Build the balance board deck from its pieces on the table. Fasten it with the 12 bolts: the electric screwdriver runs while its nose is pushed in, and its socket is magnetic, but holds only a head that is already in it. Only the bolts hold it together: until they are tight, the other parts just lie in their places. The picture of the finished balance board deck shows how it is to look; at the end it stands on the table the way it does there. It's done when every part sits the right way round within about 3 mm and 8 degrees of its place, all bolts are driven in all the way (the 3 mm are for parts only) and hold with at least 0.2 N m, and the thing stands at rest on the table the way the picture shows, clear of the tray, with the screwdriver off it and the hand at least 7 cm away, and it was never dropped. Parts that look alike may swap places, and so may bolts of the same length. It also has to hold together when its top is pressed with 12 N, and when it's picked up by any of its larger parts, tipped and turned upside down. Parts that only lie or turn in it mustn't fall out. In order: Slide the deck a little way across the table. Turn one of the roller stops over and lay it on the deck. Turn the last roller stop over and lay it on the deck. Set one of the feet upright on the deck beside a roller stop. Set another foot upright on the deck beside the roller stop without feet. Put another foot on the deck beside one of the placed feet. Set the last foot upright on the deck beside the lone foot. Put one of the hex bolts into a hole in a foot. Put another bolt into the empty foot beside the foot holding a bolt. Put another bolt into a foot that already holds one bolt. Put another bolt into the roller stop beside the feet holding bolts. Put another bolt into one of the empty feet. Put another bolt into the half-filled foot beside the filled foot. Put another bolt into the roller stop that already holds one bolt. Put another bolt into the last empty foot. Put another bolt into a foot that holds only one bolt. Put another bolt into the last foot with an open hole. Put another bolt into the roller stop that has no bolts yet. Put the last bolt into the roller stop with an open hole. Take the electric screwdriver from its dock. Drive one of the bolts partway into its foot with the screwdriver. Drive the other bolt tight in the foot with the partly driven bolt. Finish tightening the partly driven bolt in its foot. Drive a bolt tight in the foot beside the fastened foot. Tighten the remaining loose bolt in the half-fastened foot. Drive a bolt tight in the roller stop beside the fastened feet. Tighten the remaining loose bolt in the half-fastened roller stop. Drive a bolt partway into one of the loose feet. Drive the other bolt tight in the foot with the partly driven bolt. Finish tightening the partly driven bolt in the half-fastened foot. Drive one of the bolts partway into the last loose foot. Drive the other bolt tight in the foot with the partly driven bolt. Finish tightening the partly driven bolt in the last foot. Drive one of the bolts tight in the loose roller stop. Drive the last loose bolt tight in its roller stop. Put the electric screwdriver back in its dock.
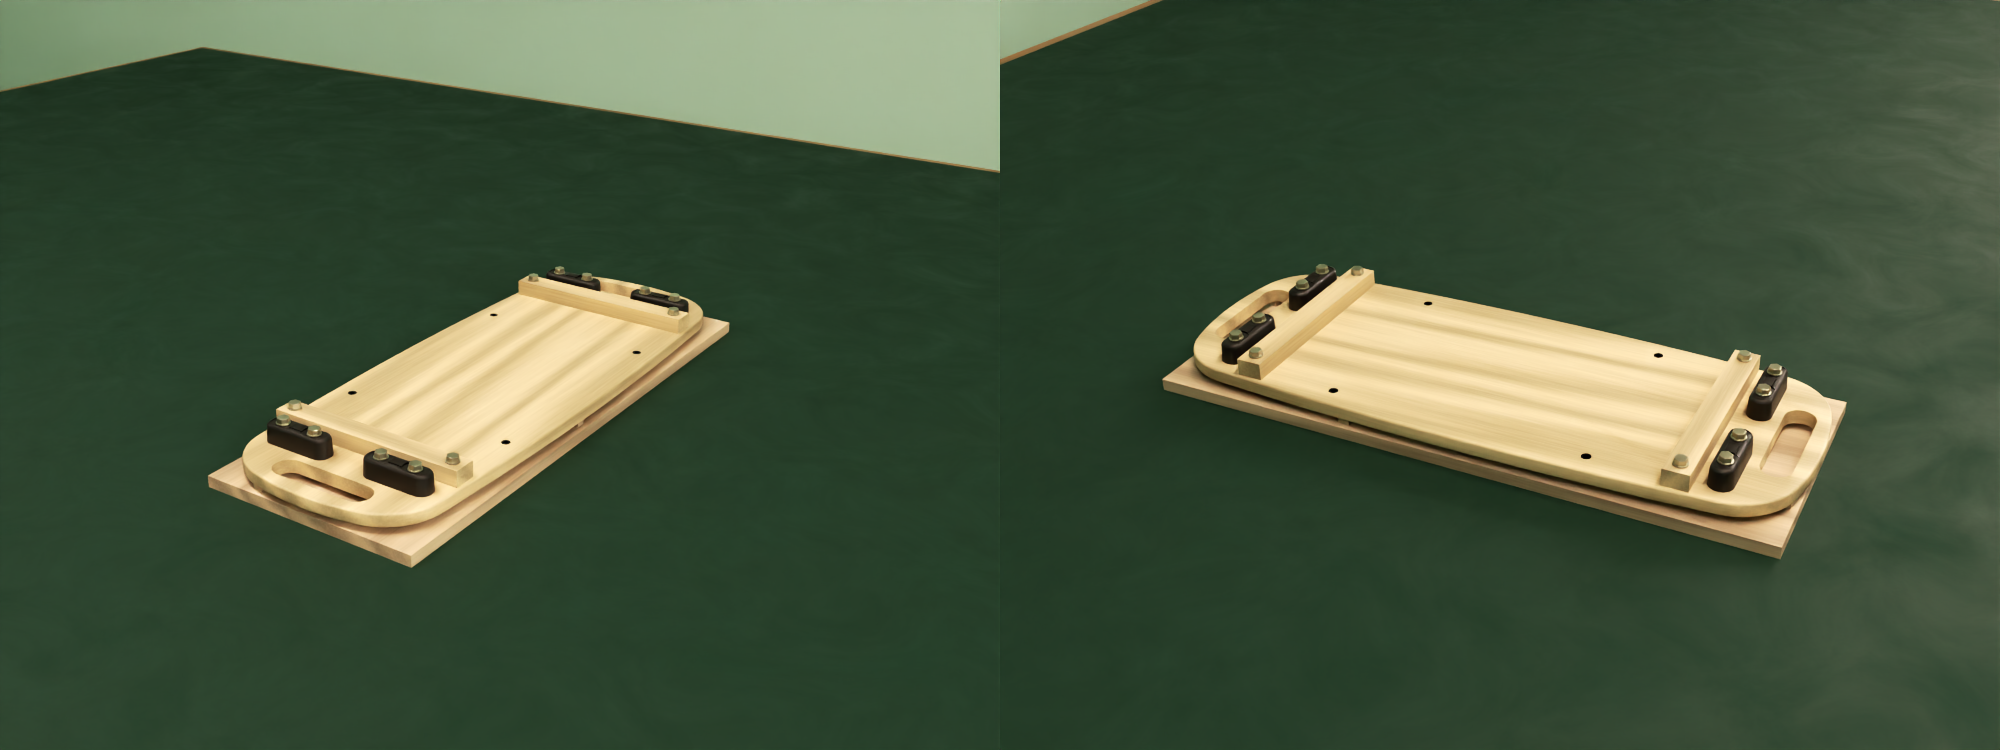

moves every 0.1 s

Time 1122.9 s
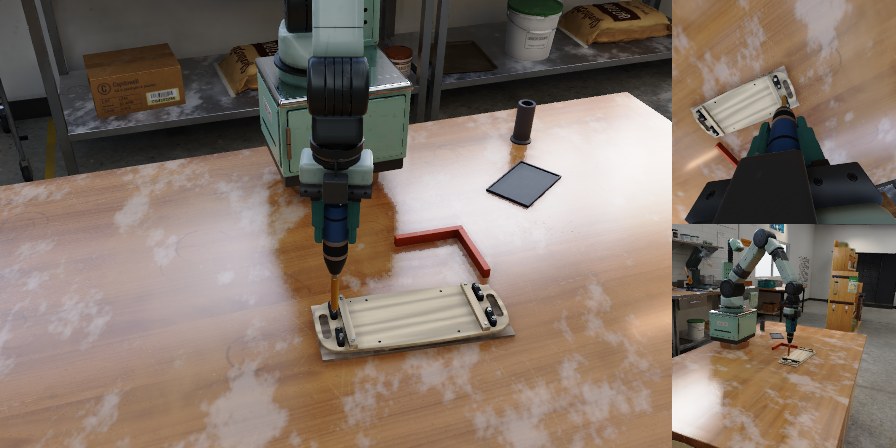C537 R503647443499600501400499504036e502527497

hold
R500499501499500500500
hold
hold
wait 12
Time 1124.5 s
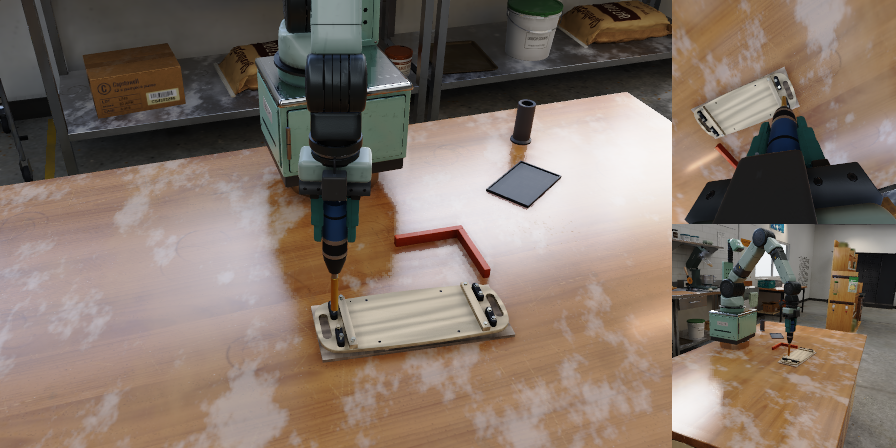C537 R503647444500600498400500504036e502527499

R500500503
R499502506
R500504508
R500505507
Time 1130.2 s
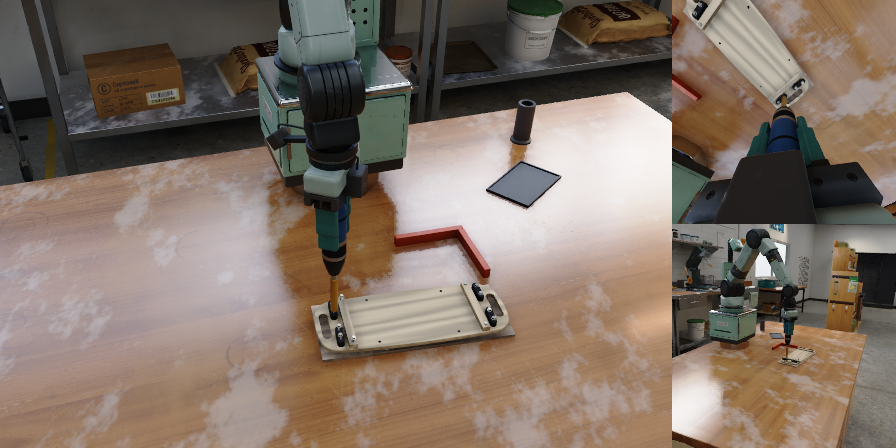C537 R503651447502600500465500406036e488528497

hold
hold
hold
hold
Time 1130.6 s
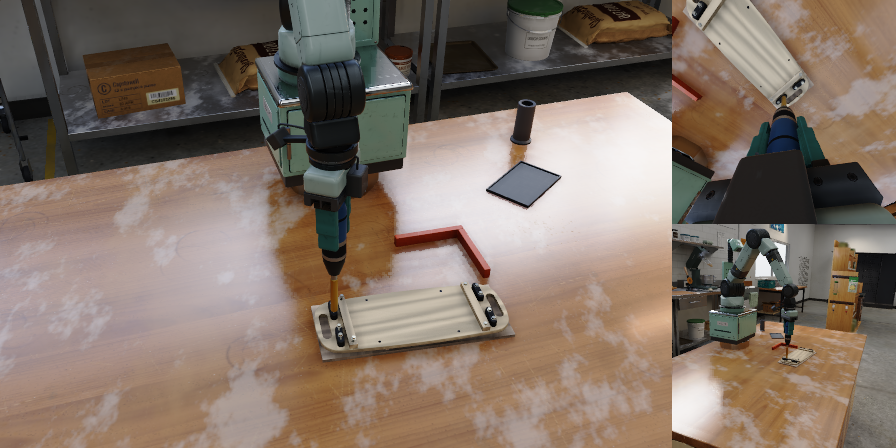C537 R503651447502600500465500406036e488528497

hold
hold
hold
hold
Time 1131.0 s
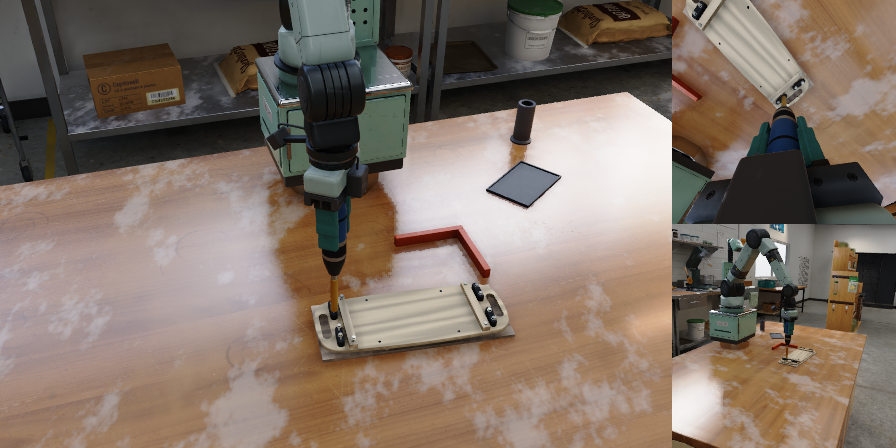C537 R503651447502600500465500406036e488528497

hold
hold
hold
R501501500
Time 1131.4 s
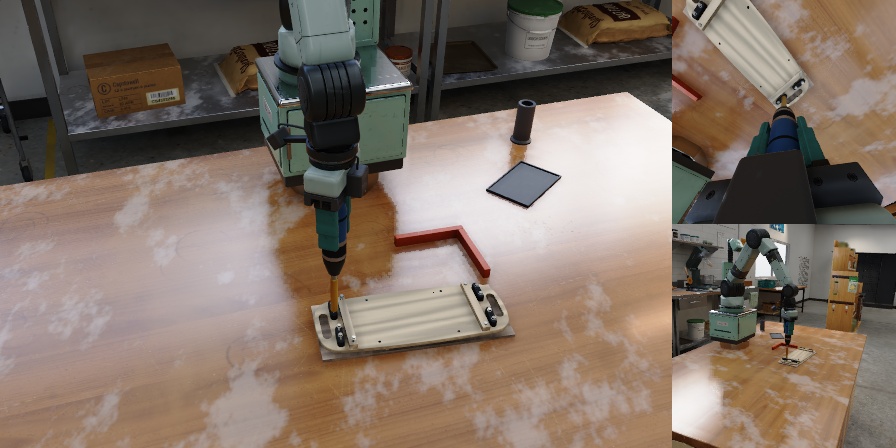C537 R503651447502600500465500406036e488528497

R501503500
hold
R500503500
R500503500
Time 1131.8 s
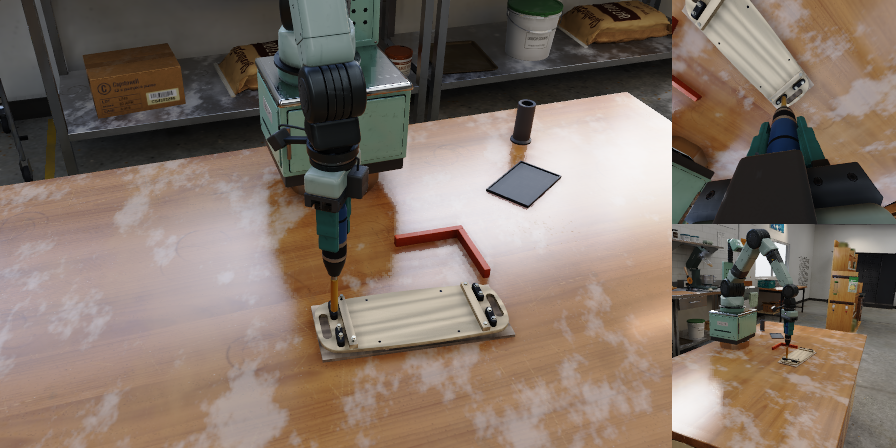C537 R503651447502600500465500406036e489528496

R500504500
hold
hold
R501503500
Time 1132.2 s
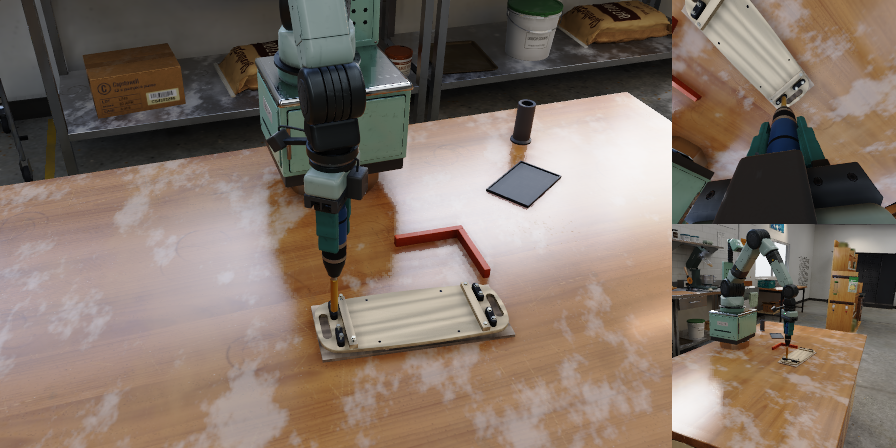C537 R503651447502600500465500406036e488529496

R500504500
hold
R500504500
hold
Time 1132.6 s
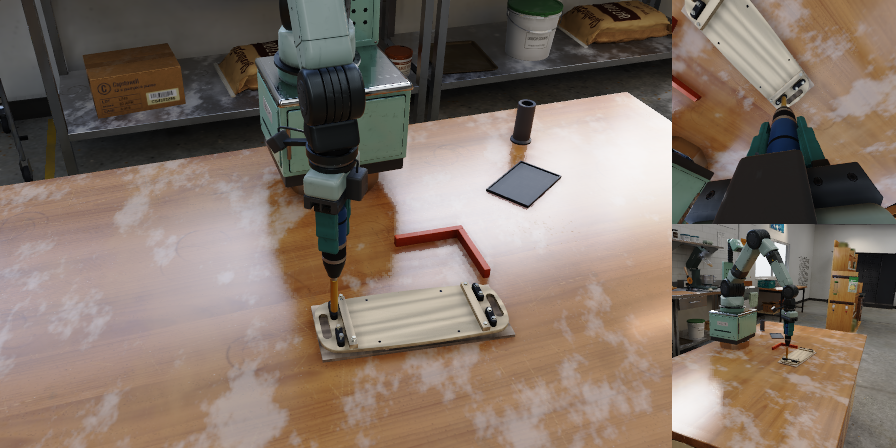C537 R503652447502600500465501406036e488529496

R501504500
hold
hold
R500504501
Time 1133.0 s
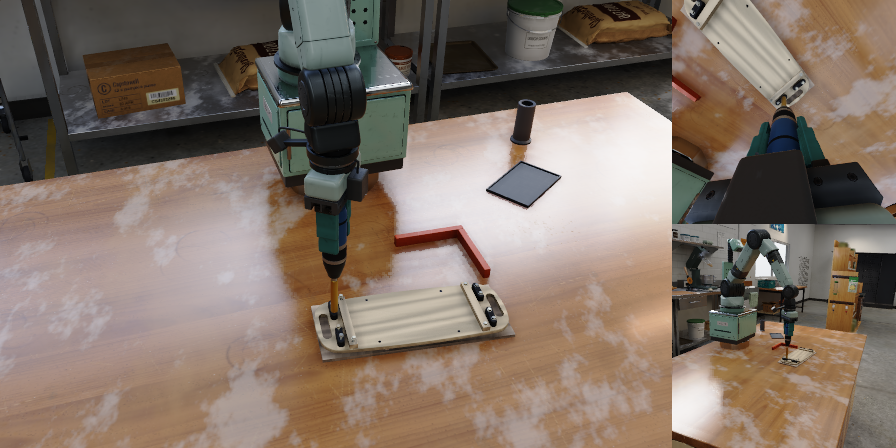C537 R503652447502600500465501406036e489529496

hold
R501504500
R501504500
hold
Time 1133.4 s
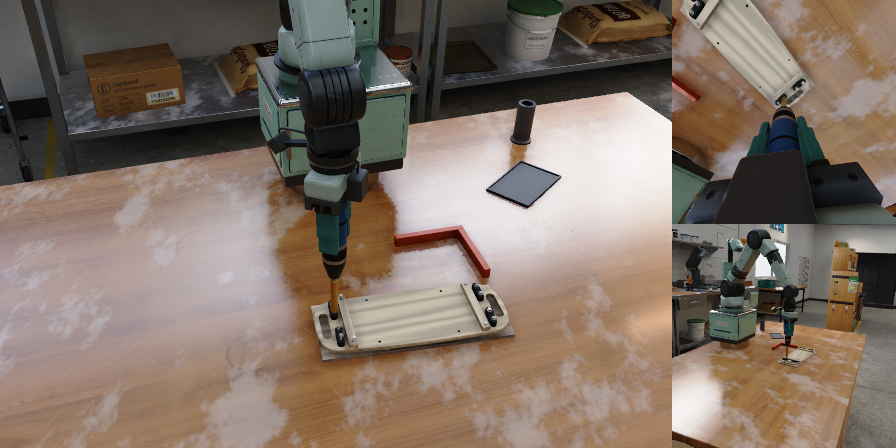C537 R503652447502600500465501406036e489529495

R500504501
R500505500
hold
R500504500
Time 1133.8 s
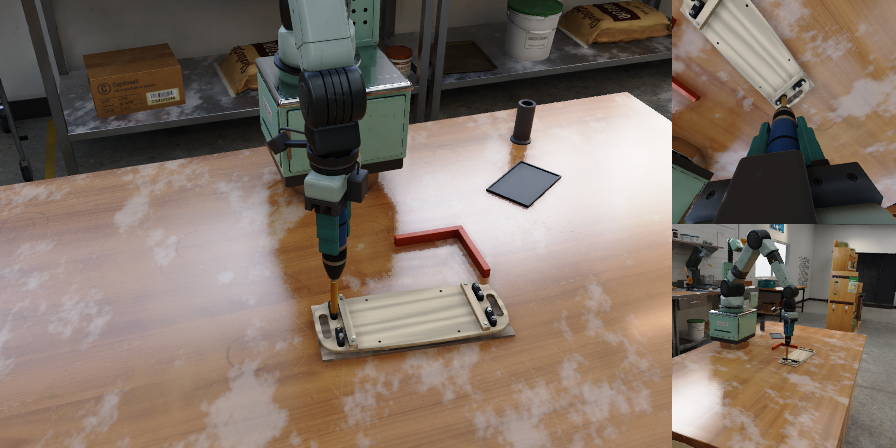C537 R503652447502600500465501406036e489529495

hold
hold
hold
R501504500
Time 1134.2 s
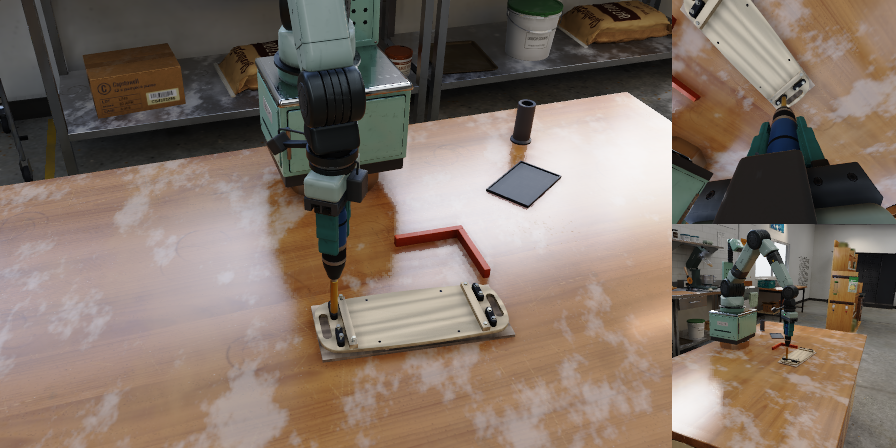C537 R503652447502600500466501406036e488529495

hold
hold
R500504500499500499500
hold
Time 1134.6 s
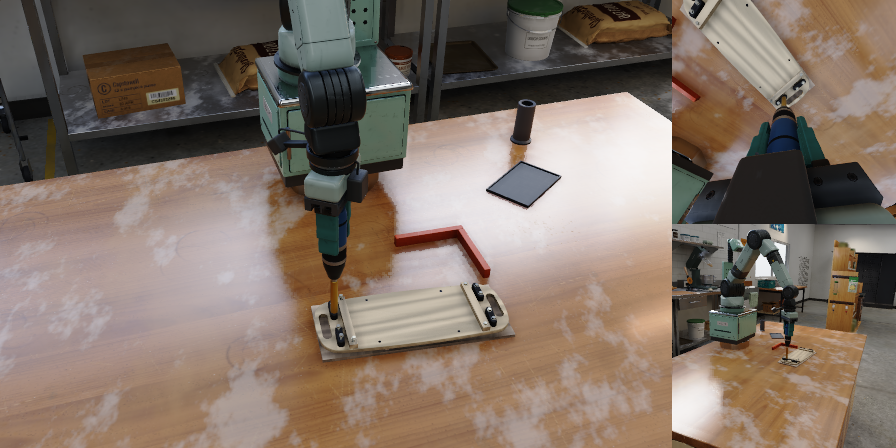C537 R503653447502600500465501406036e489529495

hold
hold
hold
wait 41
R501503500
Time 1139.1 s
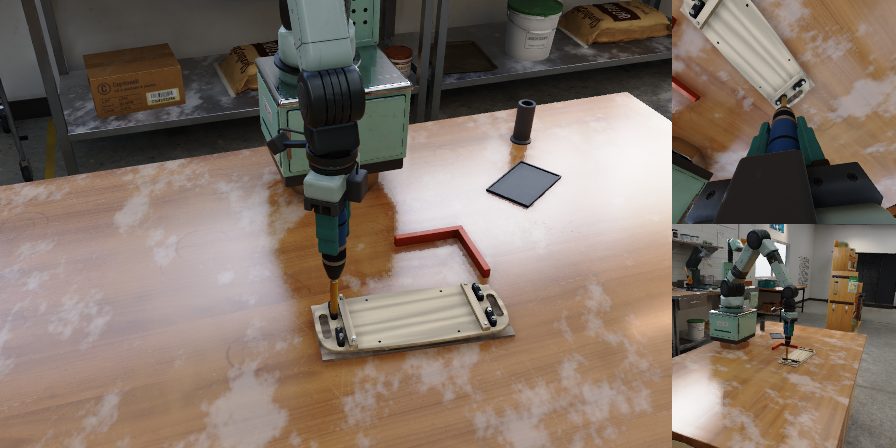C537 R503653447502600500465501406036e488529495

R501501500
R502499497502500501500
R504499492506500502500
R506500487510500504500
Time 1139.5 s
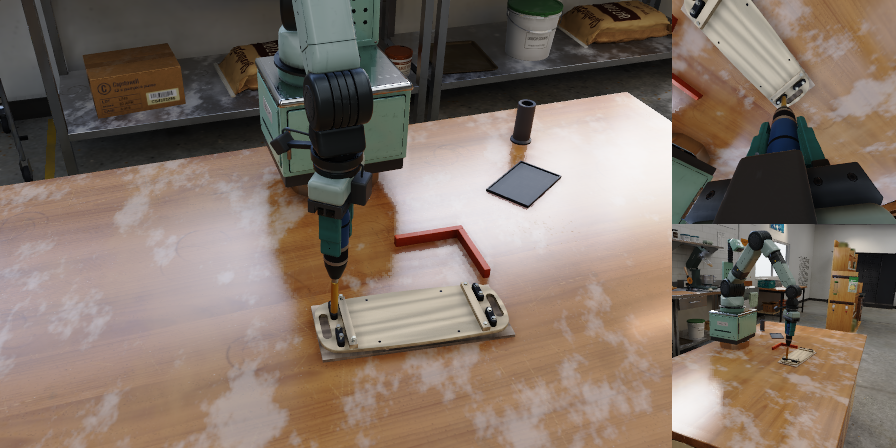C537 R504652446500600504465504406036e490530494

R507502482513500505500
R508503480515500505500
R508504479514500505500
R508504480513500505500
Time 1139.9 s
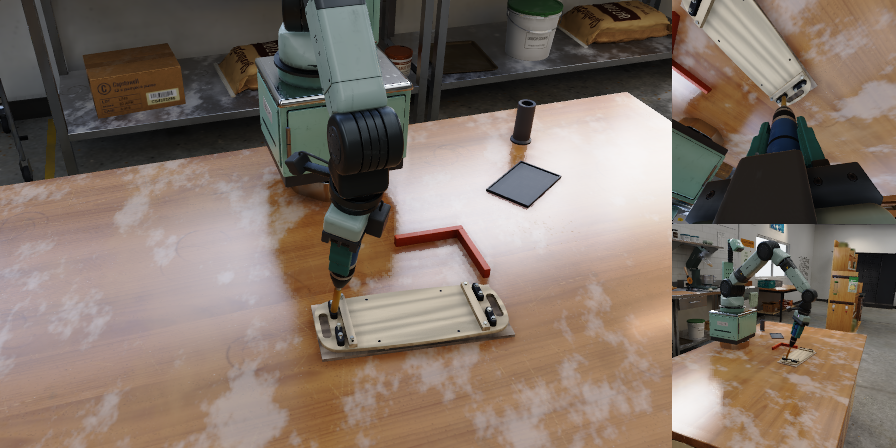C537 R507653437490595528464523410036e494542482

R508504482512500505500
R506503487510500504500
R504499494505500502500
R501493501500500500500
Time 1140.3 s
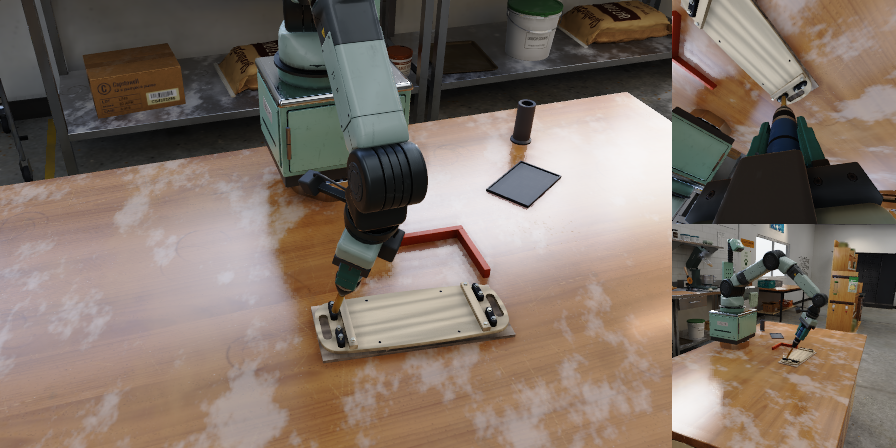C537 R509654433486591539463531413036e499554475

R498488506494500498500
R496488507492500497500
R497492504493500497500
R500495502495501497500
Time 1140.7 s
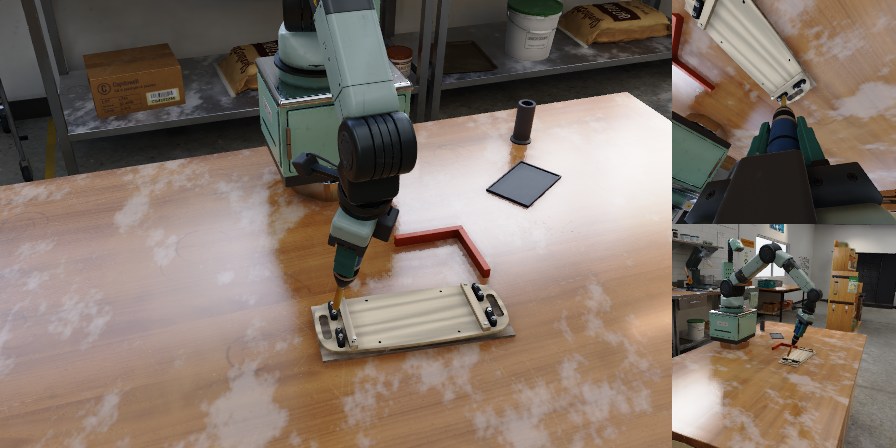C537 R508650435489595530464524410036e496546480

R499495500492501496500
R499493501488500495500
R499493502486500494500
R499494502486500494500
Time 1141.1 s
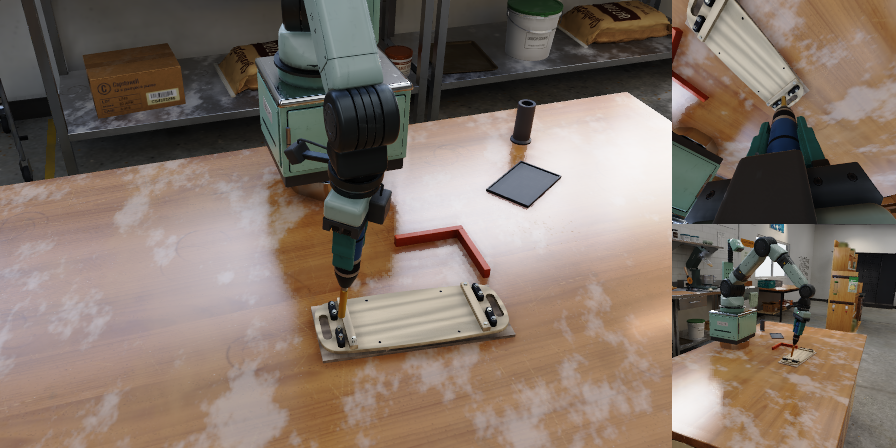C537 R508648436497599513464511407036e493538486

R499495502487500494500
R499497501490499496500
R499498500494500497500
R499499500497500499500
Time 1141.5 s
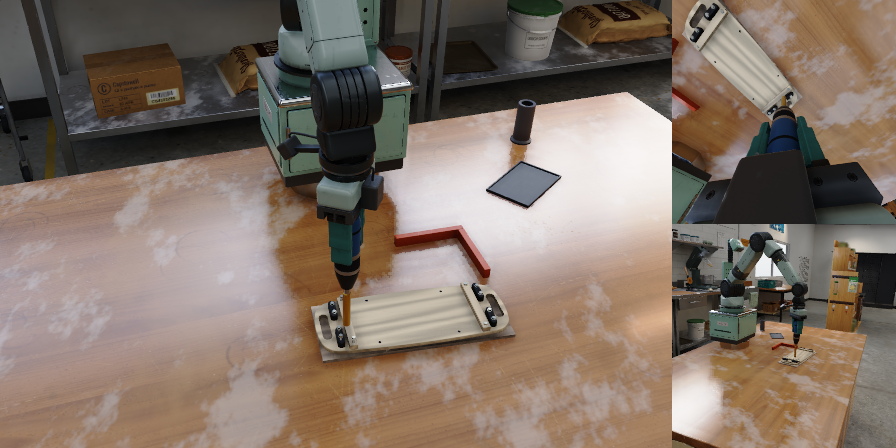C537 R507648436502600500465501406036e490532492

hold
hold
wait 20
R499499500
R497501501
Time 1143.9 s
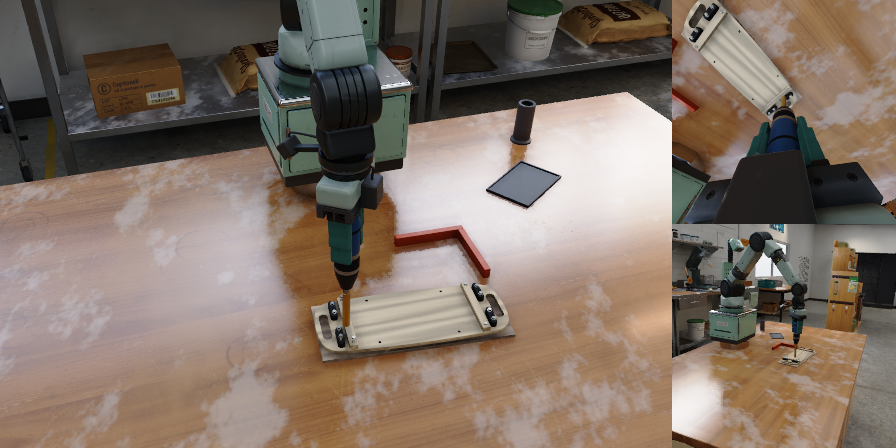C537 R507648436502600500465500406036e490532492

R495502501
R494501501
R495500501
hold
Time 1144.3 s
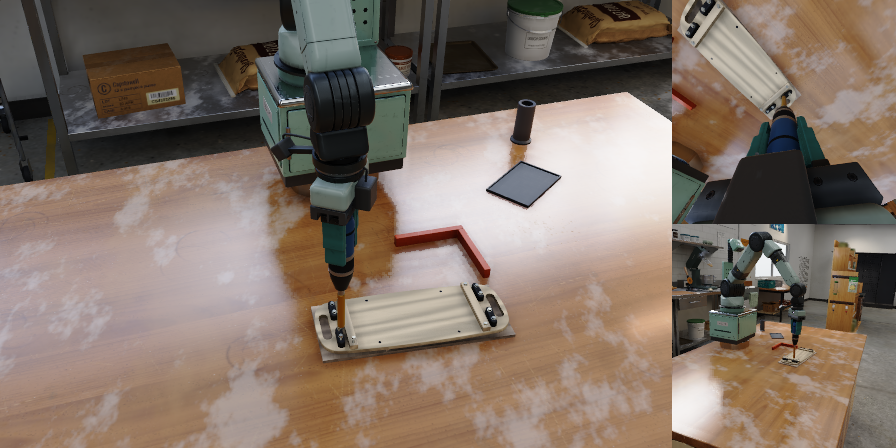C537 R505649436502600500465500406036e489532492

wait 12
R499499500
hold
R499499500
hold
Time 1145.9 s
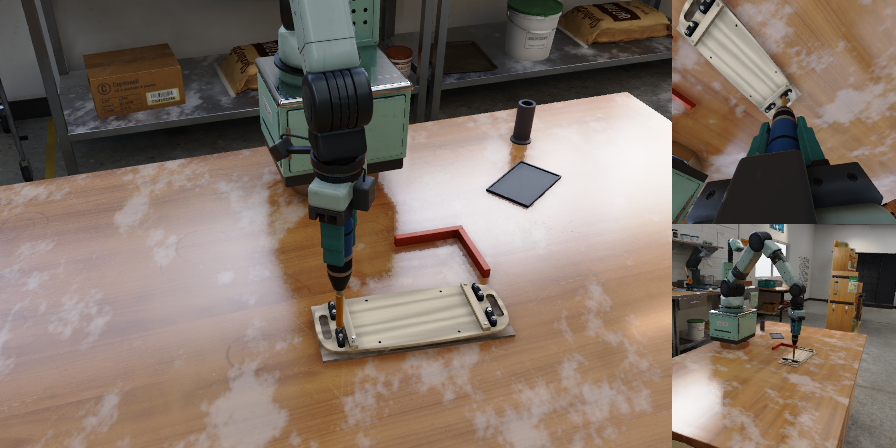C537 R505649437502600500465500406036e489532492

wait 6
R500500500
hold
R500501500
hold
